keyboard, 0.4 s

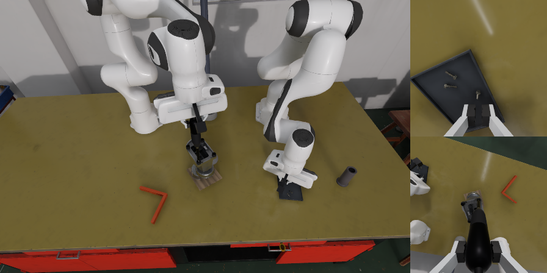R -54 472 487, 0 100 0, -96 0 -28, 33. L 308 850 499, 0 100 0, -85 0 52, 8. Camera 884, -3 74 67, 100 4 0

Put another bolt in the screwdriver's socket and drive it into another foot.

R> f4 w1 x32 L> d2 f10 s1
